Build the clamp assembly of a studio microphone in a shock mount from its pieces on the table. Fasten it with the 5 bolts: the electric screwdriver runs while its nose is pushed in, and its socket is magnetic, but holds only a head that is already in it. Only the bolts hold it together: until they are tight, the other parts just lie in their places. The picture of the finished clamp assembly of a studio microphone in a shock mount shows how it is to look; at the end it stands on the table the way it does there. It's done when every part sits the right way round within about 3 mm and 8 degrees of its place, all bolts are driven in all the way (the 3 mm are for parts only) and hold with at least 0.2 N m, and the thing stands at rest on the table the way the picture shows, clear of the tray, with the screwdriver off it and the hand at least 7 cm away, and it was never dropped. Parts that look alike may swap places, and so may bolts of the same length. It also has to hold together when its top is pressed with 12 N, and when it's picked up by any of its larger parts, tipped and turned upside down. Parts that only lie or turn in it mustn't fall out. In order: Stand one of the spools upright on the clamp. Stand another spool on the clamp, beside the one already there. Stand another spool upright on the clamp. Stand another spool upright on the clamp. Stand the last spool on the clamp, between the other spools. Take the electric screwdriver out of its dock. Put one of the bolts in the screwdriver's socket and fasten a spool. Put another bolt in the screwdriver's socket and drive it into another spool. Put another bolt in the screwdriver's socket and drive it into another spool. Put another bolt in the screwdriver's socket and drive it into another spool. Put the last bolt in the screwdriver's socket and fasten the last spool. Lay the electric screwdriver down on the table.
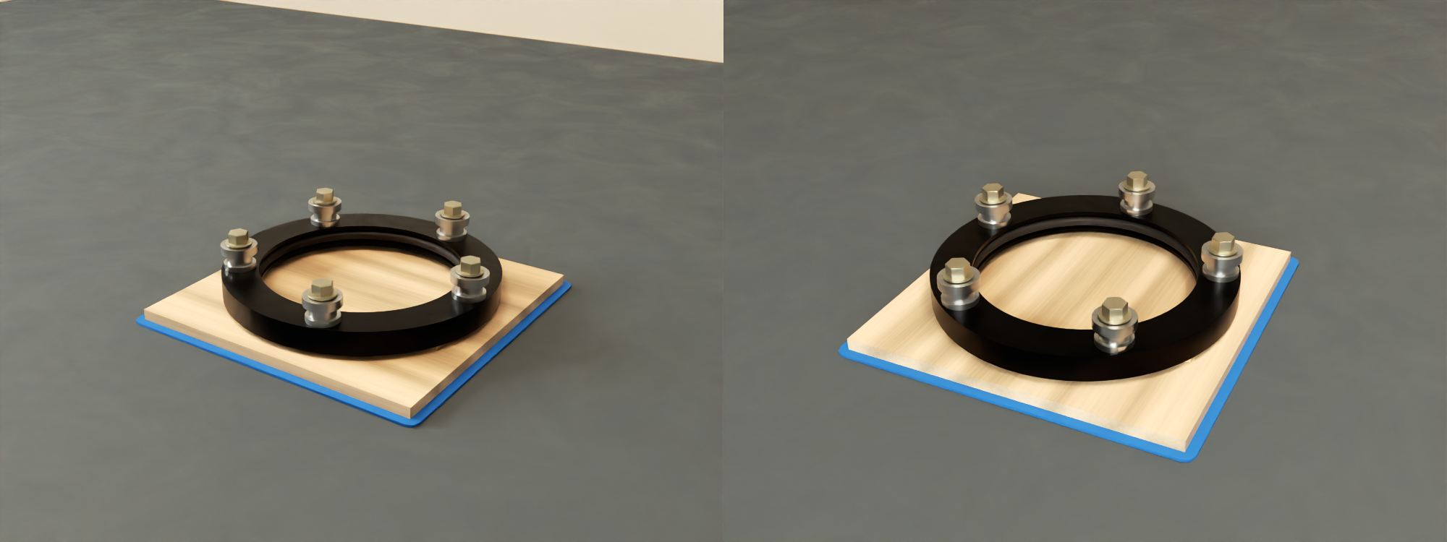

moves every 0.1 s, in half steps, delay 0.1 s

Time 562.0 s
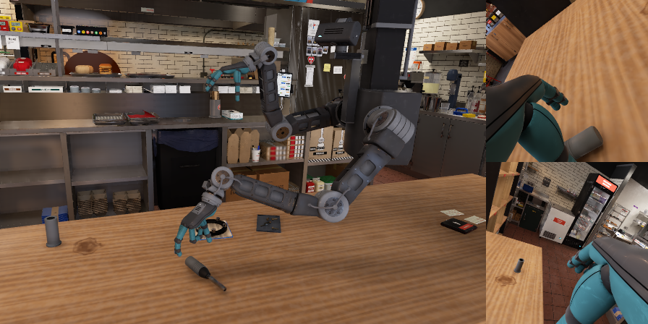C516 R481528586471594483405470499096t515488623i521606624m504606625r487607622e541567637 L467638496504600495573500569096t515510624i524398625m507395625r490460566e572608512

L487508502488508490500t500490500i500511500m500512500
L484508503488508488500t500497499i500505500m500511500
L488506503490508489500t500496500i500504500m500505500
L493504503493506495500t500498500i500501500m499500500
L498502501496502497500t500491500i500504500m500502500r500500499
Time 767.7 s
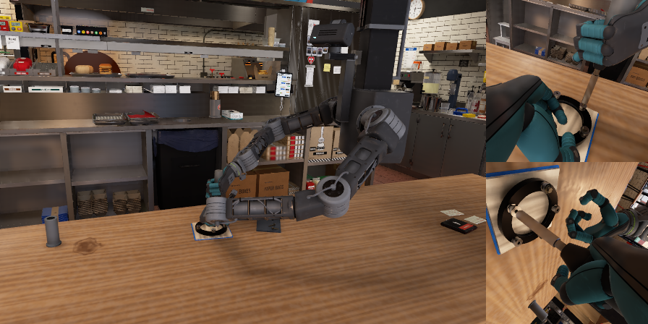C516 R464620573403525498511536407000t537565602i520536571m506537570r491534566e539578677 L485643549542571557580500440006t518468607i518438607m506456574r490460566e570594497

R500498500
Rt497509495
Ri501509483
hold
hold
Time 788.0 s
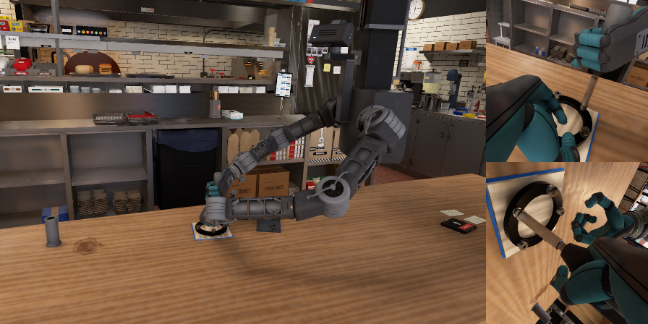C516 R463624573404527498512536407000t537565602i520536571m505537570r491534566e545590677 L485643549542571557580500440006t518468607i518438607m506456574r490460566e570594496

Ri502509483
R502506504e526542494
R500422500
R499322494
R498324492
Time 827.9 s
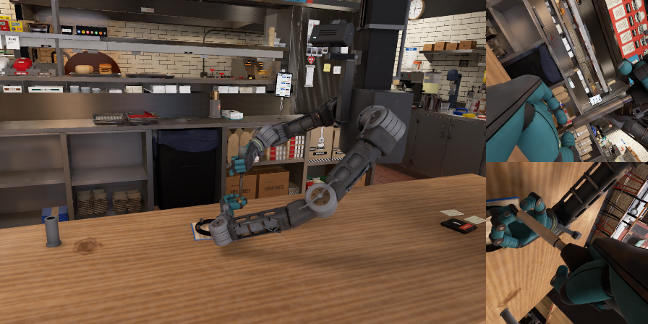C516 R486596571404526486523538411000t537565602i520536571m506537570r491534566e544586684 L503627575573481566567500426005t518468607i518438608m507457570r490459561e567606518

hold
L497502499m499500501r500500501
L496502495r500500501
L491502491
L484504486496498502500
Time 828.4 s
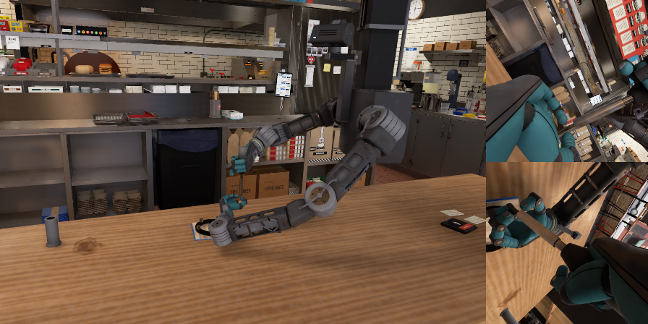C516 R486596571404526486523538411000t537565602i520536571m506537570r491534566e544586684 L503627574573480566567500426005t518468606i518438608m506457574r490460566e566606519

L480508481491494504500
L480510477486492509500
L478508473481488511500
L478508473477484513500
L481512474474482515500
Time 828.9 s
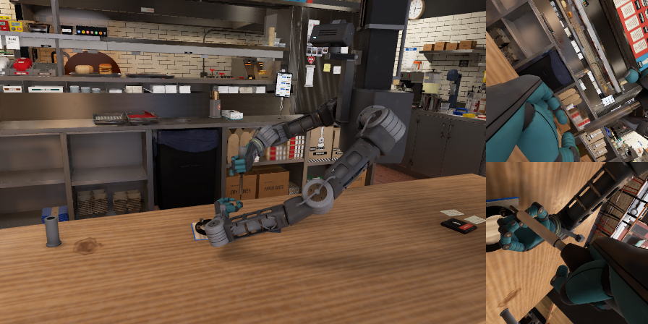C516 R486596571404526486523538411000t537565602i520536571m506537570r491534566e544586684 L498629569569491571571497430005t518468606i518438608m506457574r490460566e564602516

R497500499m500506480 L481512476474482515500
R491504500 L481512476474482515500
R479508499499502498500 L480512477474482515500
R461518497499504498500m501506480 L478512477474482515500
R441528498502506499500 L478512477474482515500
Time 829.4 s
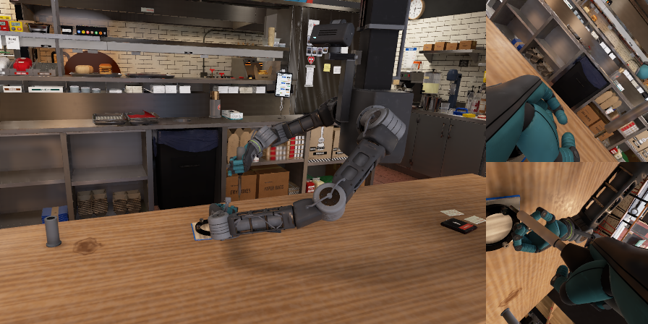C516 R484597571404526486523538410000t537565602i520536571m505537570r491534566e544586684 L492634563556519581583492444005t518468606i518438608m506457574r490460566e571602505

R426534498502508499500 L478512477474482515500
R417538498499508498500 L479512475472482516500e522488463
R415540495499508498500 L481512474472482516500
R418540491502508499500 L481512474474482515500
R427534491500508500500 L482512477474482515500
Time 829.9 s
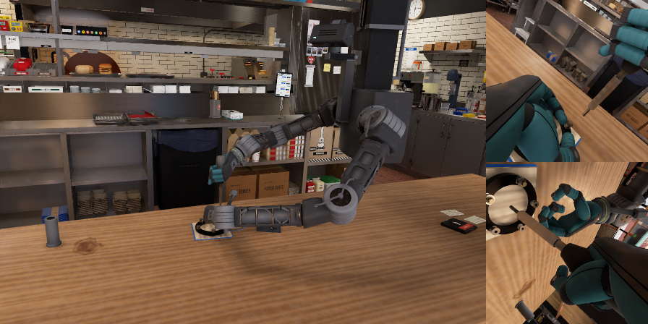C516 R464607570404526493517538409000t537565602i520536571m505537570r491534566e542586676 L485638556537547580592493461005t518468606i518438608m506457574r490460566e577600496

R440528496500506500500 L481512478475482517500
R459520498499504498500 L481510480477484516500
R474512497 L486510485481486511500
L489506487486490507500
R497500499502500499500 L492504493491494504500
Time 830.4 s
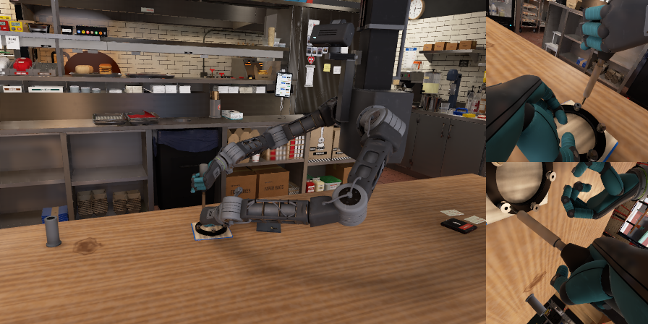C516 R449614569404526498512538408000t537565602i520536571m505537570r491534566e541585666 L480642550518568572597499477005t518468606i518438608m506457574r490460566e581597489

hold
Rm502506480
hold
hold
hold
hold
Rm501506480
hold
hold
Ri502509483
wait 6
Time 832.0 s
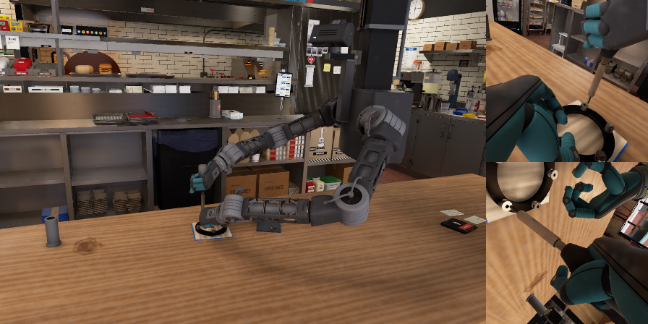C516 R449614569404526498512539409000t537565602i520536571m506537570r491534566e541584665 L479643549515571569598500479005t518468606i518438608m506457574r490460566e581597489

hold
Ri501509483
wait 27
Rm500506480
hold
hold
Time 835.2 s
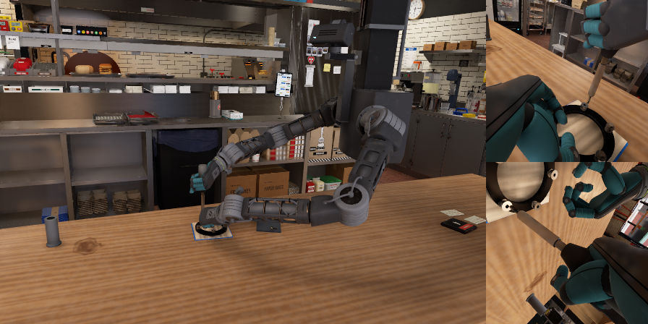C516 R449614569404526498512539409000t537565602i520536571m505537570r491534566e541584665 L479643549515571569598500479005t518468606i518438608m506457574r490460566e581597489

R500500500m501506480
R497502499
R495506498
R495506498
R496506500
R496504500
R497502499
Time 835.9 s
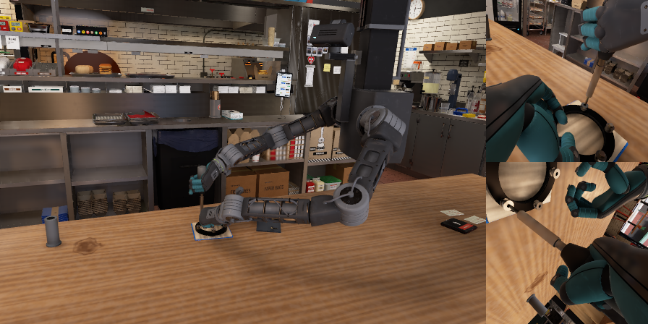C516 R448616569404526498512539409000t537565602i520536571m505537570r491534566e541584664 L479643549515571569598500479005t518468606i518438608m506457574r490460566e581597489

R498502501i502509483
R501502502
R501502502
R500502500
R499504498m502506480
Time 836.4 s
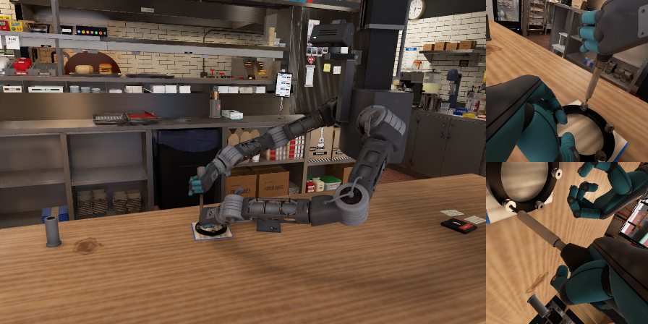C516 R448617569404526498512539409000t537565602i520536571m505537570r491534566e541585664 L479643549515571569598500479005t518468606i518438608m506457574r490460566e581597489

R502506499
R502506499
R502506499
R502506499m501506480
R502506499i501509483
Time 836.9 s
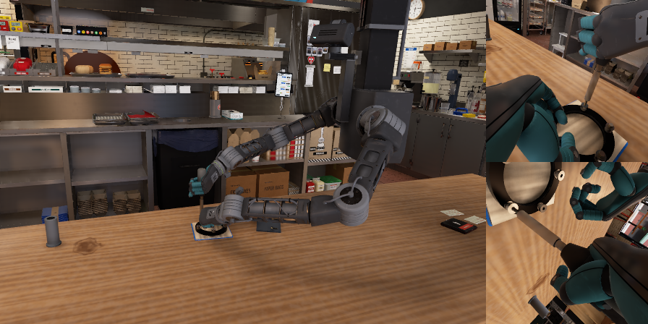C516 R448619569404526498512539409000t537565602i520536571m506537570r491534566e542586664 L479643549515571569598500479005t518468606i518438608m506457574r490460566e581597489

R500506500
R498506501
R500508500
R500508500
R500506500
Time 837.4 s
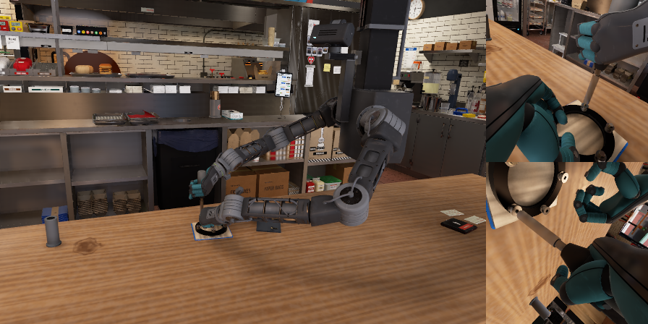C516 R448621569404526498512539409000t537565602i520536571m506537570r491534566e542587663 L479643549515571569598500479005t518468606i518438608m506457574r490460566e581597489

R500498500
hold
hold
hold
hold
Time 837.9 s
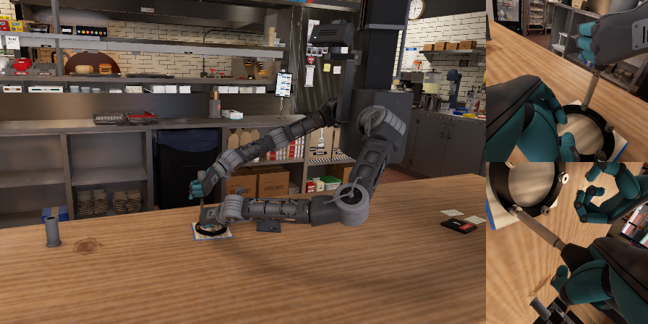C516 R448621569404526498512539409000t537565602i520536571m505537570r491534566e542586663 L479643549515571569598500479005t518468606i518438608m506457574r490460566e581597489

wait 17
R500500500
hold
hold
hold
hold
hold
hold
hold
hold
hold
R500504500i502509483
R500508500
R501510502
R501510502
R502512504
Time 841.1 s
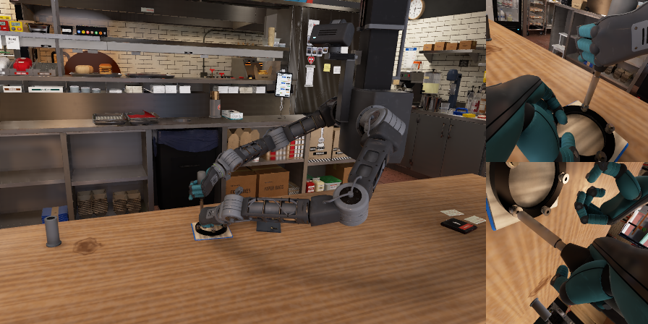C516 R448621569404527498512539409000t537565602i520536571m505537570r491534566e542586663 L478643549515571569598500479005t518468606i518438608m506457574r490460566e581597489

hold
hold
R502512504
hold
R504512503
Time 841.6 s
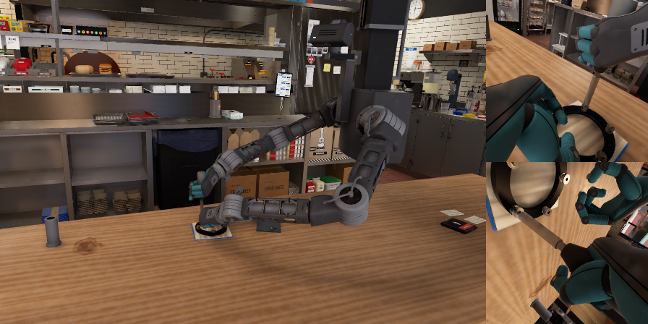C516 R448622569404527498513538409000t537565602i520536571m505537570r491533566e542587663 L478643549515571569598500479005t518468606i518438608m506457574r490460566e581597489

R504512503
R502514504i501509483
hold
Rm500506480
R504512503
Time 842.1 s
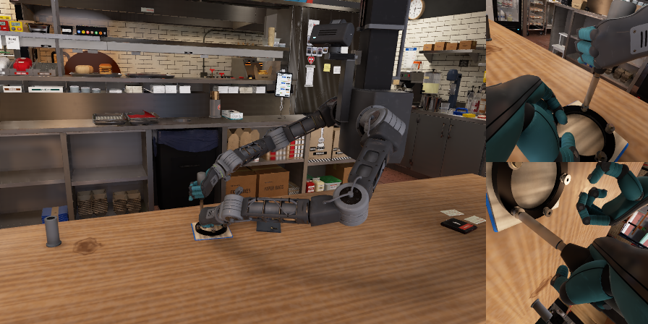C516 R448622569404527498513538408000t537565602i520536571m505537570r491533566e542587663 L478643549515571569598500479005t518468606i518438608m506457574r490460566e581597489

hold
R504514503m501506480
hold
hold
hold
